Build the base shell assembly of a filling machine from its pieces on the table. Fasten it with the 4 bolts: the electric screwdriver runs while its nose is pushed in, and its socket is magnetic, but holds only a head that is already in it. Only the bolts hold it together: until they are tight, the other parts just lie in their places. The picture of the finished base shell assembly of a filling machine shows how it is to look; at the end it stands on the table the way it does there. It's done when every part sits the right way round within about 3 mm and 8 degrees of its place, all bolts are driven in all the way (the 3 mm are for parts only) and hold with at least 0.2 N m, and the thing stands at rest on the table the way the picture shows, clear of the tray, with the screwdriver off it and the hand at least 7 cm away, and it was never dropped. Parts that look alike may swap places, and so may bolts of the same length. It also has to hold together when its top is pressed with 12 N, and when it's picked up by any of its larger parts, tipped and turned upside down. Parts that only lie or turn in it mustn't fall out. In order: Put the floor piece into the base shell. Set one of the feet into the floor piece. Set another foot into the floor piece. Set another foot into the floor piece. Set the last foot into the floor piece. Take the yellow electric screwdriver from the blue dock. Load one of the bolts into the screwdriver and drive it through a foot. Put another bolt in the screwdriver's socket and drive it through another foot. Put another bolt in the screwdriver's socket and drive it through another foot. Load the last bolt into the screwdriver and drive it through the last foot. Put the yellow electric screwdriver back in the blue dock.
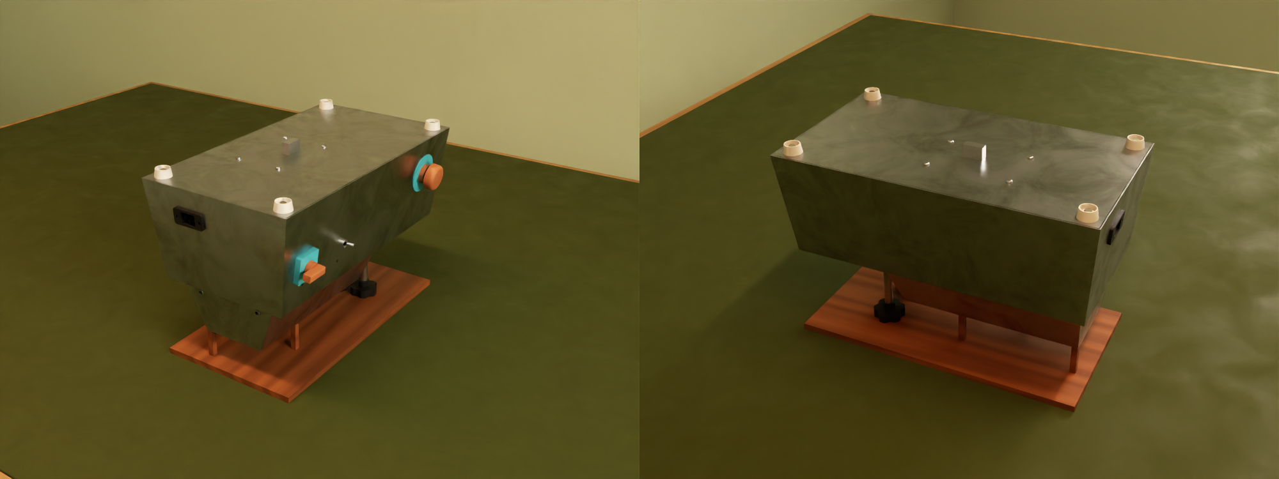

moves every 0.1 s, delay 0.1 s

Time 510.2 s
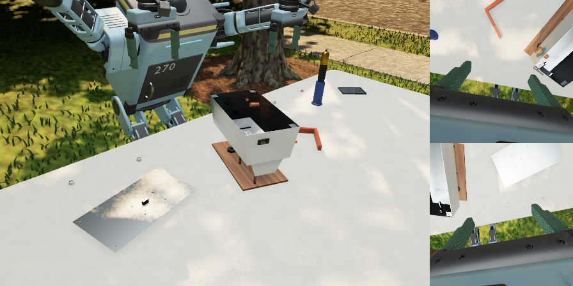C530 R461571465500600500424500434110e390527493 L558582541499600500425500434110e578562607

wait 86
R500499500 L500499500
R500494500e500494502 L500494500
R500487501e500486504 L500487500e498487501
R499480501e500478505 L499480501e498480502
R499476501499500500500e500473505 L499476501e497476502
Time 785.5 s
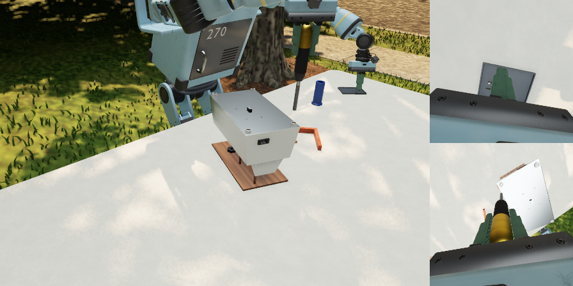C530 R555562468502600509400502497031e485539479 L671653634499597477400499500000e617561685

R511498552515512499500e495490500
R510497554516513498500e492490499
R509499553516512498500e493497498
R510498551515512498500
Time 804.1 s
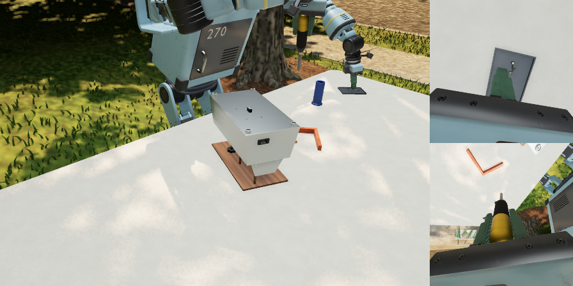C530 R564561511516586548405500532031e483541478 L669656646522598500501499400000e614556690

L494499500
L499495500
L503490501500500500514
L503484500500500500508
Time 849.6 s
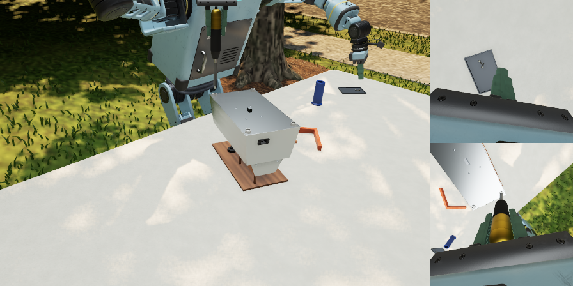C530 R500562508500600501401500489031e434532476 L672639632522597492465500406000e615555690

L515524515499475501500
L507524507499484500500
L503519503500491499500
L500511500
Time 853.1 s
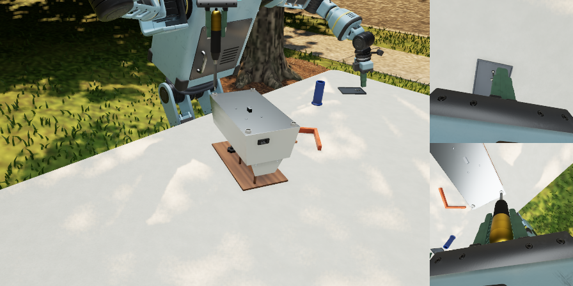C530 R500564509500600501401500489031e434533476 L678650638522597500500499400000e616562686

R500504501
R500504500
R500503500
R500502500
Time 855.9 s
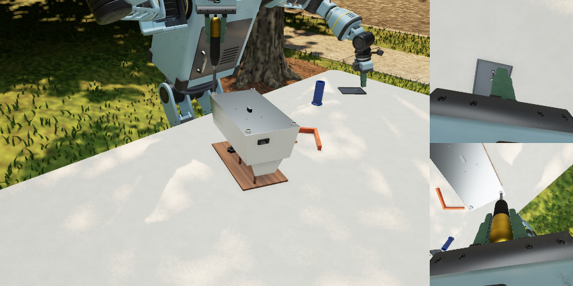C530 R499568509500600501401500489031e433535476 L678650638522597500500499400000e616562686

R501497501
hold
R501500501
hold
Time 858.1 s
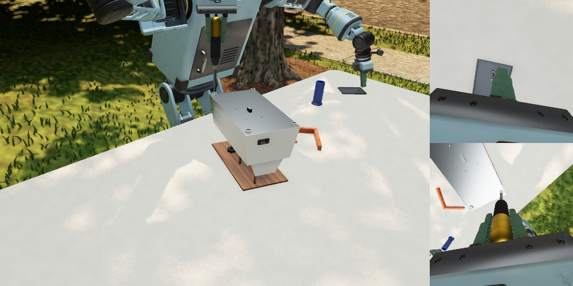C530 R500568509500600501401500489031e433535476 L678650638522597500500499400000e616562686

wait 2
R500500500
R500501500
R500501500
R500501500
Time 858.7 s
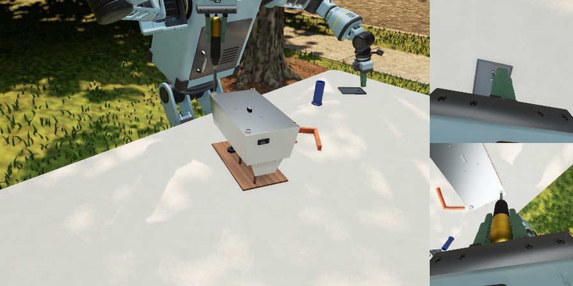C530 R500568509500600501401500489031e433535476 L678650638523597500500499400000e616562686

R500500500
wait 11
R501499500
hold
R501498500
hold
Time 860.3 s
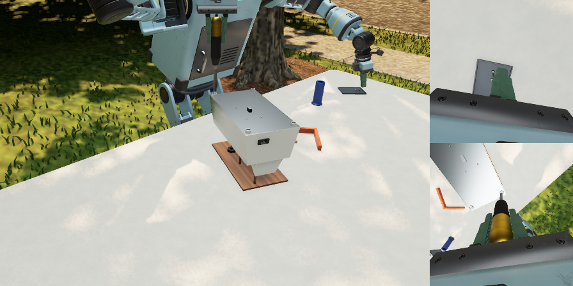C530 R500568509500600501401500489031e434535476 L678650638522597500500499400000e616562686

R500499499
R500501499
R499502500
R500499500
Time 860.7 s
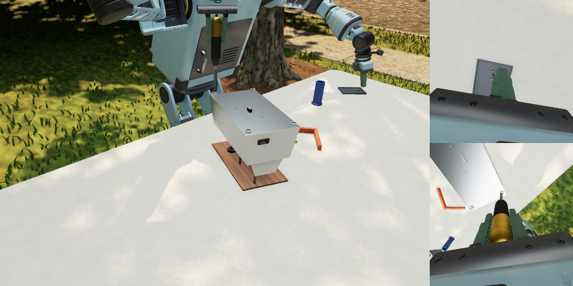C530 R500568509500600501401500489031e433535476 L678650638523597500500499400000e616562686

hold
hold
hold
hold
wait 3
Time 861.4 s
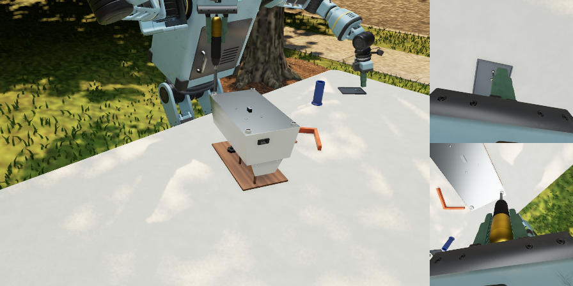C530 R500568509500600501401500489031e434535476 L678650638523597500500499400000e616562686

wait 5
R499498501
R499497501
hold
hold
R500500500
R500501500
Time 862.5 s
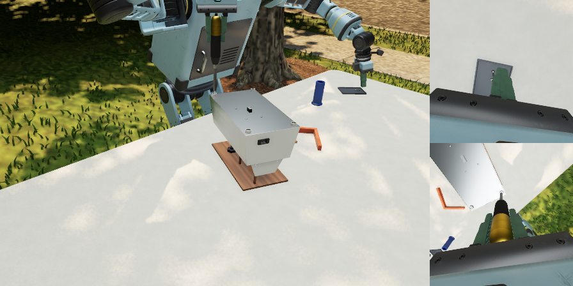C530 R500567509500600501401500489031e434535476 L678650638523597500500499400000e616562686

R500501500
R500501500
hold
R500499500
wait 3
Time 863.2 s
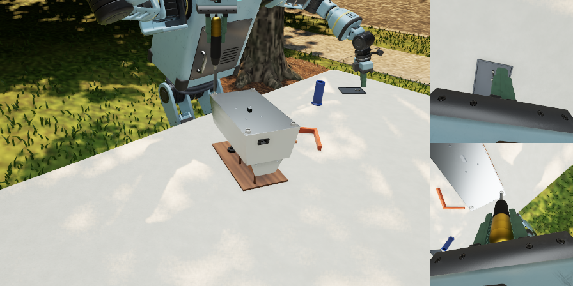C530 R500568509500600501401500489031e433535476 L678650638523597500500499400000e616562686

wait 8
R500494499
R500488498
R501486496
R501488493
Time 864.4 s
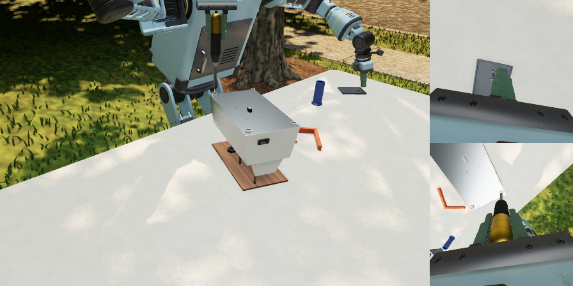C530 R500564508500600501401500489031e434534476 L678650638523597500500499400000e616562686

R501492494
R501497497
hold
hold
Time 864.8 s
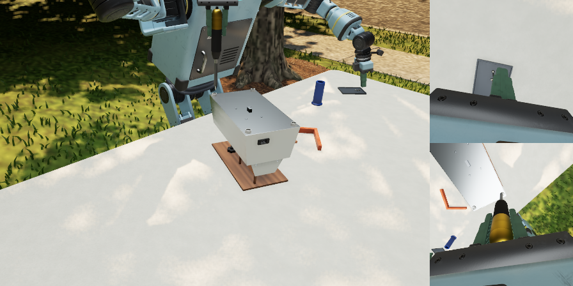C530 R500562506500600501401500489031e434533476 L678650638523597500500499400000e616562686

hold
hold
hold
hold
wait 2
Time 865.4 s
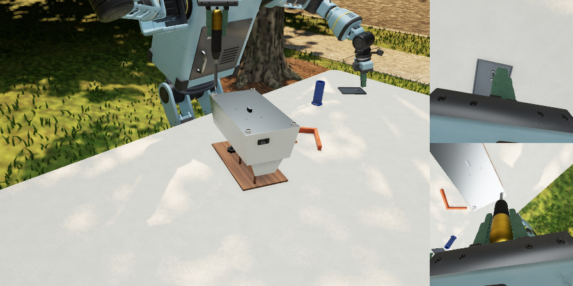C530 R500562506500600501401500489031e434533476 L678650638522597500500499400000e616562686

hold
hold
hold
hold
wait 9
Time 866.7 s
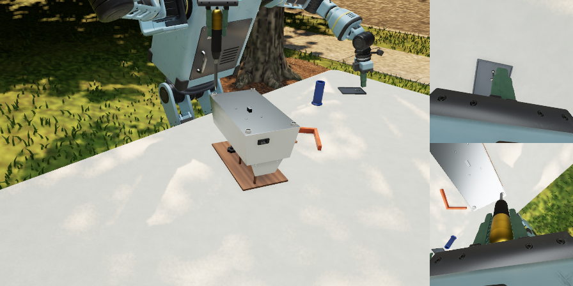C530 R500562506500600501401500489031e434533476 L678650638523597500500499400000e616562686

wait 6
R499500502
R499501503
R499502504
R499502505
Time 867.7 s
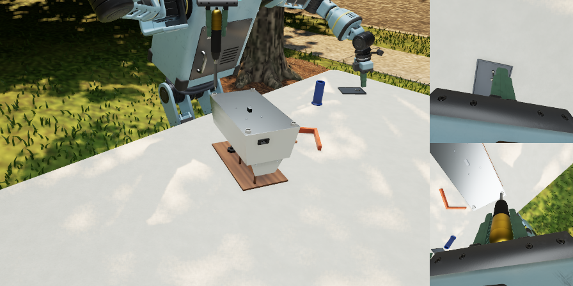C530 R500563507500600501401500489031e434533476 L678650638523597500500499400000e616562686

R499502505
R499503503
R499504501
R500504500
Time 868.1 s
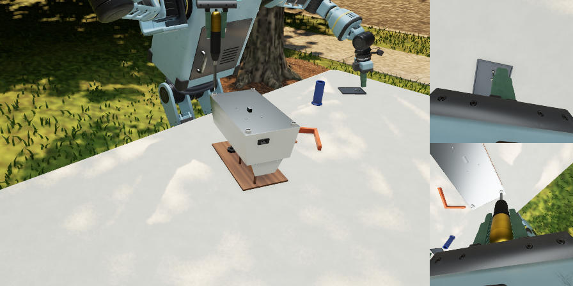C530 R500565509500600501401500489031e434534476 L678650638522597500500499400000e616562686

R500504500
R500503501
R500502500
R500501500
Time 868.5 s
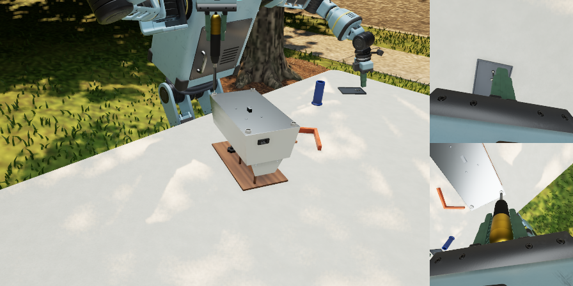C530 R500567509500600501401500489031e433535476 L678650638522597500500499400000e616562686

R500501500
R500502500
R500502500
R499501500
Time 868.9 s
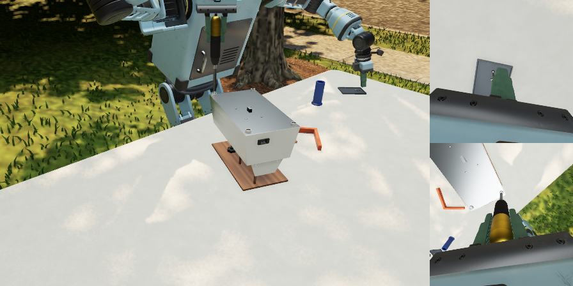C530 R500568509500600501401500489031e433535476 L678650638522597500500499400000e616562686

hold
R500500501
R500501501
R500501500
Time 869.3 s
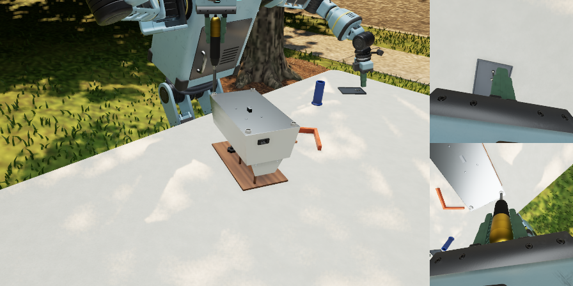C530 R499568509500600501401500489031e433535476 L678650638523597500500499400000e616562686

R500501500
R500501500
R500499500
hold
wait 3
